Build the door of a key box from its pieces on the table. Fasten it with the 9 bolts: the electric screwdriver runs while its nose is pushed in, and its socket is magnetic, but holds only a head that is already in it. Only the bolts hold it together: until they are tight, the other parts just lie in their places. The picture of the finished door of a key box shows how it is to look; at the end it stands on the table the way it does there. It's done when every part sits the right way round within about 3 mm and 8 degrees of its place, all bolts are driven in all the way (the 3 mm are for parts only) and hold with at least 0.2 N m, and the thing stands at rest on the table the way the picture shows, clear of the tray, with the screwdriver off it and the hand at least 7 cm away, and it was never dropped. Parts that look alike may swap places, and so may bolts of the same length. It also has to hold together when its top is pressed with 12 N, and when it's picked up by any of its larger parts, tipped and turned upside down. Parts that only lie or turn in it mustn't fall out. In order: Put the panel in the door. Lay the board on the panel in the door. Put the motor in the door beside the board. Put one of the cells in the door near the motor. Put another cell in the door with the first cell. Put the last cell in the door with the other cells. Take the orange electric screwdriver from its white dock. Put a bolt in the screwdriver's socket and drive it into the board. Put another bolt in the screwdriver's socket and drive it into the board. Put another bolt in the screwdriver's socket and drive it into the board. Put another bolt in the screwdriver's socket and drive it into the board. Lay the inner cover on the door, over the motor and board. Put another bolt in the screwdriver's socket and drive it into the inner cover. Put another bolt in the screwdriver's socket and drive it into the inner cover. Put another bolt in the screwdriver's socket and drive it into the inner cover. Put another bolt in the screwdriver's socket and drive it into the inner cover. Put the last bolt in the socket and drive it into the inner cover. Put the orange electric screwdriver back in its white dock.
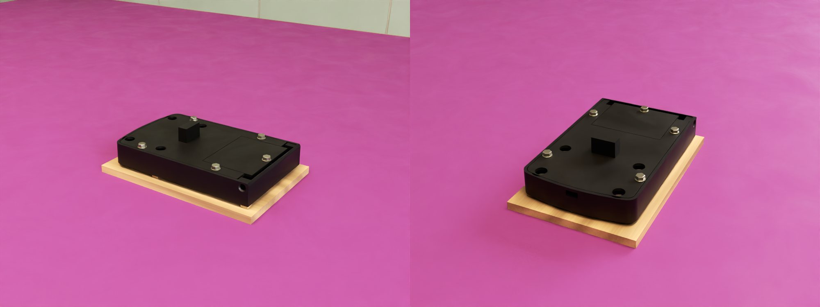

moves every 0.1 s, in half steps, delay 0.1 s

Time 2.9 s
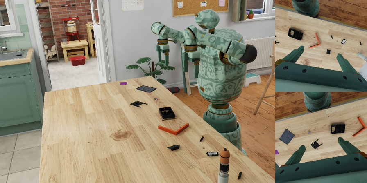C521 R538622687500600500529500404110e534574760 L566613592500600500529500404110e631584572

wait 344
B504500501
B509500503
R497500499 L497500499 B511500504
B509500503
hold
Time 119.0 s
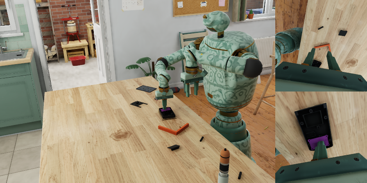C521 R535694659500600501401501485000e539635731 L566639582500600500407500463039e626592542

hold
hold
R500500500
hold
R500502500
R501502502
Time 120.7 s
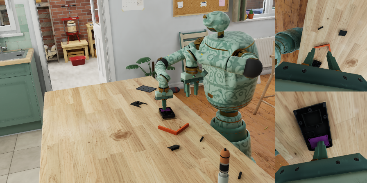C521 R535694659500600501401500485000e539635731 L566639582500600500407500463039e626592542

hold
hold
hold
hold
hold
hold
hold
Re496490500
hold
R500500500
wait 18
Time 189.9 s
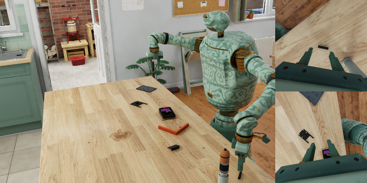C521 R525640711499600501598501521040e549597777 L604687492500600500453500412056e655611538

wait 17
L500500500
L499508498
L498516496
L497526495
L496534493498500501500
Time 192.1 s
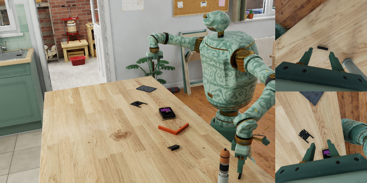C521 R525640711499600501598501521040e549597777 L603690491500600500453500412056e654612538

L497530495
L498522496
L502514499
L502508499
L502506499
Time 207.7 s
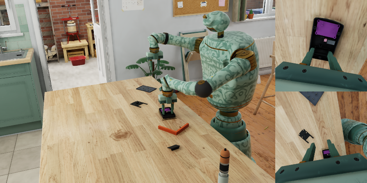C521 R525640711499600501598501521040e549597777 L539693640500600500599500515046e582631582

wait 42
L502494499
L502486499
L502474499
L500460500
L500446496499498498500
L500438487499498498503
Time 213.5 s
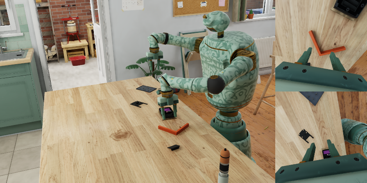C521 R525640711499600501598501521040e549597777 L538680596508599485595497531061e592619562

L496506399487490497500e528564493
L498506398487490497506e526574503
L499506409487490497500e520574517
L499504422488492499500e511572530
L496502430488494499500e503578550
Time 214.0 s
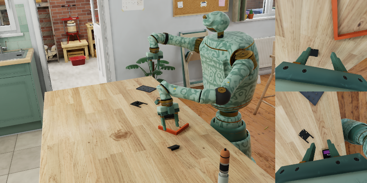C521 R525640711499600501598501521040e549597777 L537682569513596476592497540067e599635562

L500506446490494498500e496574563
L504508473e497546544
L504502494497500499504
L500498500498500501500
L500500500498500501497
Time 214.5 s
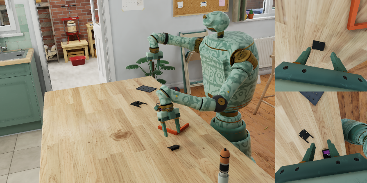C521 R525640711499600501598501521040e549597777 L537683558515595472590498543071e599649572

L501500502
hold
hold
hold
hold
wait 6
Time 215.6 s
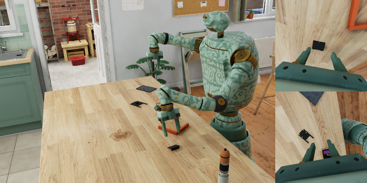C521 R525640711499600501598501521040e549597777 L537683558515595471590499543068e599649572

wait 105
L500498500
L500488500
L500478500
L500462500499490503500
L503450501496478506500e501432448
L504466498495462512500e503434452
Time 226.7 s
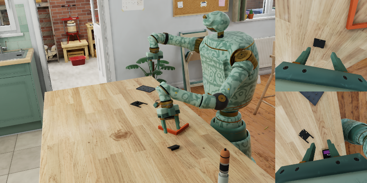C521 R525640711499600501598501521040e549597777 L537677558515594471588501548068e599644568

L502490495493444517500e503450467
L500502496492436520500
L500504496490436521500
L502506495490436521500
L500504496490436521500
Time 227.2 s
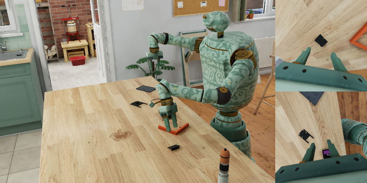C521 R525640711499600501598501521040e549597777 L537675557515594471549519585068e599633560

L501504497490436521500
L501506497489438519500
L501506497489438519500
L500504496490436521500
L500504496490436521500
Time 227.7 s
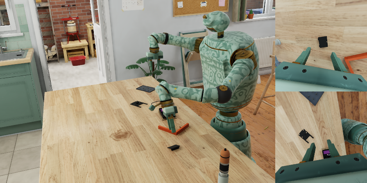C521 R525640711499600501598501521040e549597777 L537677556515594470487532594068e599630559

L501506497490436521500
L501504497490438521500
L500504496489438519500
L500504496489436519500
L500506496488436522500
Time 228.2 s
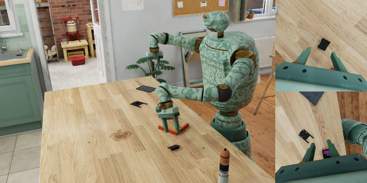C521 R525640711499600501598501521040e549597777 L537678554516594470430532564068e599629558

L501506497488438522500
L501506497490438521500
L500504496490438521500
L500504496490436521500
L501506497490436521500
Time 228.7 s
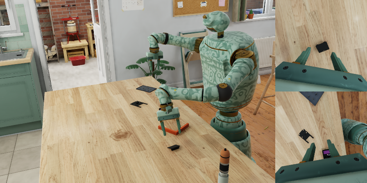C521 R525640711499600501598501521040e549597777 L537680553515594470402518508068e600627558

L501506497489438519500
L501514497491444518500
L501524497492452515500e503518505
L504526498494472510500
L503520501497492504500
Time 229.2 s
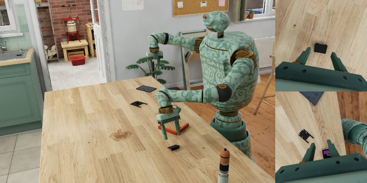C521 R525640711499600501598501521040e549598777 L537685552516594470410501456068e599628559

L503512501
L500506500
L500502500
hold
hold
L502500499
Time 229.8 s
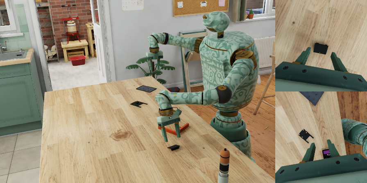C521 R525640711499600501598501521040e549598777 L537687553515594469411500455068e600630559

hold
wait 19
L502502499
L503508496
L505518493503500501500
L507530487
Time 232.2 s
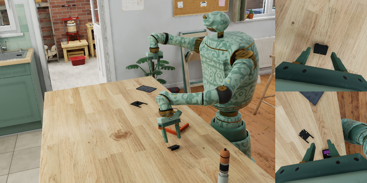C521 R525640711499600501598501521040e549598777 L537689552515594469410500455068e600631559

L507530487
L507524492
L504516496
L503510496
L501508497
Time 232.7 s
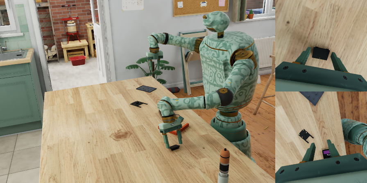C521 R525640711499600501598501521040e549598777 L539696549515594470411500455068e601634559

hold
L500502500
L500500500500500500460
L502500499500500500460
L502498499501500502460
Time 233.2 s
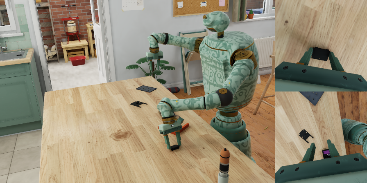C521 R525640711499600501598501521040e549598777 L538697549515594470411500455055e601635560

L501498502500500500490
L501500502500500500490
L500500500500500500490
hold
hold
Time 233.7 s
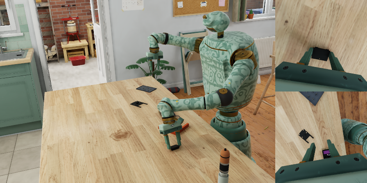C521 R525640711499600501598501521040e549598777 L538697549515594470411500455054e602635559

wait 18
L503492501
L502480499
L503466505502504499500
L503450519504516496500
L502454530507532492500
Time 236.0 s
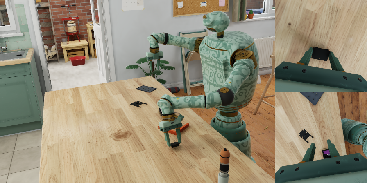C521 R525640711499600501598501521040e549598777 L539692550515595471409501458054e602633558

L503474546512546487500
L501492555514556484500
L501498560514560484500
L501498560513560487500
L502496557514560488500
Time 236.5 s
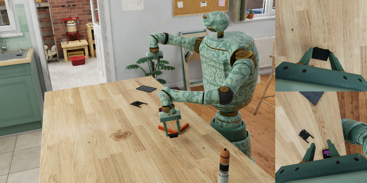C521 R525640711499600501598501521040e549598777 L539687564513596475401515507054e602632558

L502496557514560488500
L500498558512560489500
L500496558512560489500
L502494557511560490500
L503496559511560490500
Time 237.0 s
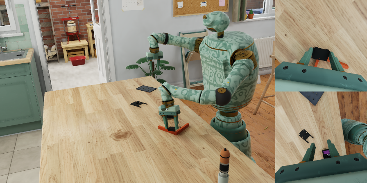C521 R525640711499600501598501521040e549598777 L539686580510598480424520562054e600634561

L503498559511560490500
L503498559512560492500
L505498558512562492500e493520521
L503496559510562493500
L503496559511560495500
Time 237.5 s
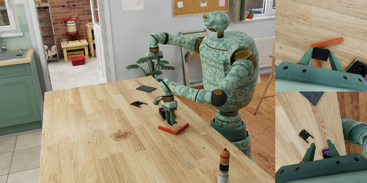C521 R525640711499600501598501521040e549597777 L539685596508599485474516595054e597638566

L501494560511560495500
L501496560509562495500
L501496560509562495500
L501494560509560495500e488520533
L500494558508562498500e486514530
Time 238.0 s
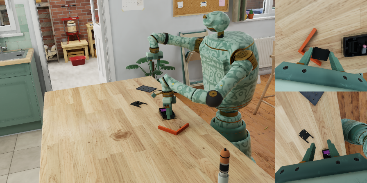C521 R525640711499600501598501521040e549597777 L539684613505599490533507594054e593642573

L502496557508562498500
L502498557508562498500
L504498556509562500500
L505496558507562501500
L503494559505562502500
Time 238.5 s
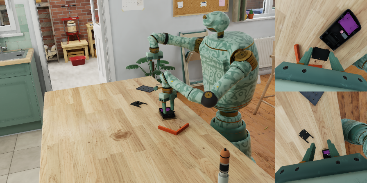C521 R525640711499600501598501521040e549598777 L539683629502600496581501559054e590646582

L501502555505558502500
L501512551505554502500
L501520538504538500500
L500520518503518501500
L501516502
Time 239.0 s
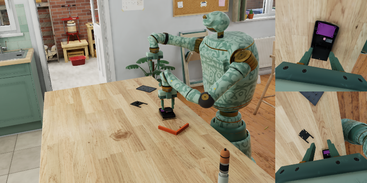C521 R525640711499600501598501521040e549598777 L539686642501600500599499516054e589652593

L502510499
hold
hold
L500500500
hold
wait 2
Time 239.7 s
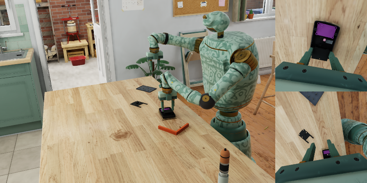C521 R525640711499600501598501521040e549598777 L539688642500600500599500516054e590654594

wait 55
L500500500498500501500
L502506499496500509500
L502512499495500516500
L502514499496500513500
L500510500
L501506502
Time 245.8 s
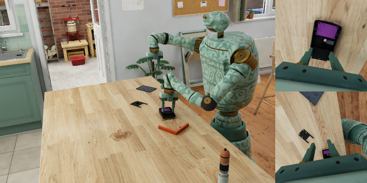C521 R525640711499600501598501521040e549598777 L539691641492600497598509516054e593658595

L503502501
L503500501502500495500
L503500501502500490500
L500502500501500488500
L500502500502500490500
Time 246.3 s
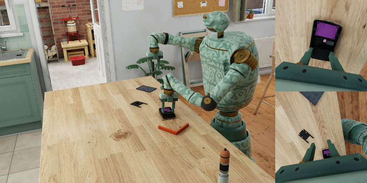C521 R525640711499600501598501521040e549598777 L539692642495600497599505516054e592658595

L501502502502500495500
L501504502
hold
hold
hold
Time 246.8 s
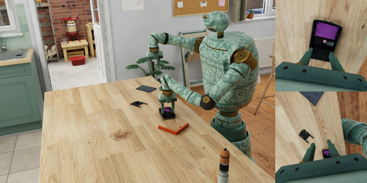C521 R525640711499600501598501521040e549598777 L539693642500600498599500515054e591657596

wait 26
L502500499500500500515
L502500499500500500504
hold
hold
hold
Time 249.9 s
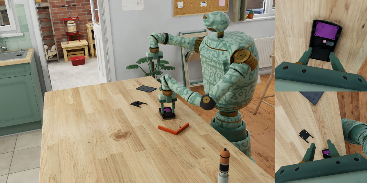C521 R525640711499600501598501521040e549598777 L539693642500600498599500515058e591657596

hold
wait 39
L500498500
L500492500
L500484500
L501470502
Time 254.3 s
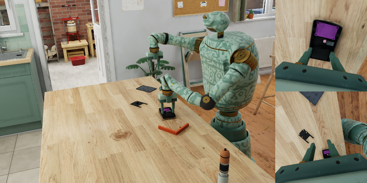C521 R525640711499600501598501521040e549598777 L539692642500600498599500515058e591656596

L502456499
L502444495499494498500
L502434486500486500500
L507442456500468500500
L511456425500446500500e508440418
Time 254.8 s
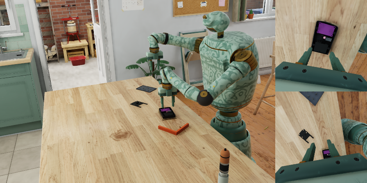C521 R525640711499600501598501521040e549598777 L539679640500600498598501520058e586646590

L516466407502432499500
L516472402502430499500
L517474404500430500500
L518472406500428500500
L517474409500430500500
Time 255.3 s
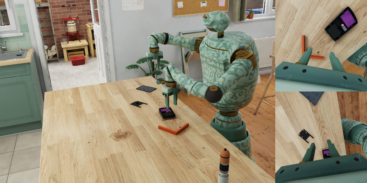C521 R525640711499600501598501521040e549597777 L543670617500600498569501572058e593633567

L516474407500430500500
L517474409500430500500
L518474408500430500500e553472453
L517474409500432500500
L517474409498432501500
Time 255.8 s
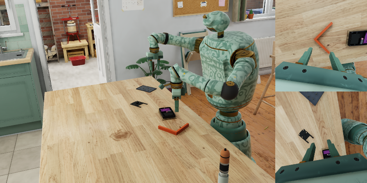C521 R525640711499600501598501521040e549597777 L548663591500600499508501600058e607623551

L517472409498432501500
L517470409500432500500
L518472408500432500500
L518472403500430500500
L518470406500432500500
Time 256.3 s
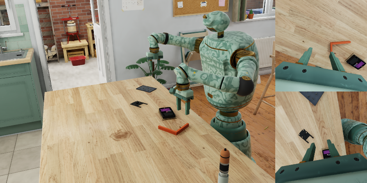C521 R525640711499600501598501521040e549597777 L553655565500600500445500583058e620614543

L518470408500432500500
L518472410498432501500
L515474410498430501500
L515474410500430500500
L517474409500432500500
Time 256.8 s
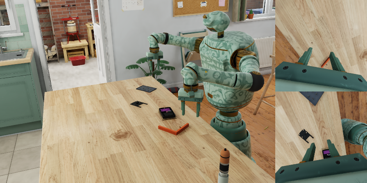C521 R525640711499600501598501521040e549597777 L558648540500600500405500531058e629608540

L519472410498432501500
L518470410498432501500
L515472419499438498500
L511478429499446498500
L507486452498462501500
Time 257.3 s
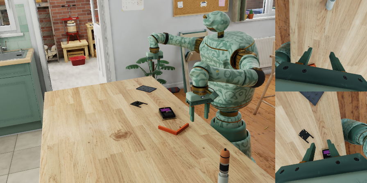C521 R525640711499600501598501521040e549597777 L563640515500600501406500466058e628603540

L505492470498476501500
L503494483497488499500
L500498491497494499500
hold
hold
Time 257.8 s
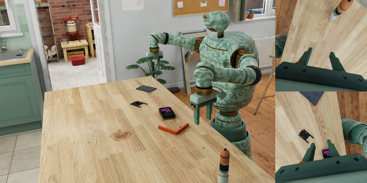C521 R525640711499600501598501521040e549597777 L564638506500600500416500446058e625601541

L500498500
hold
hold
B500504500
B500513500
B500525500
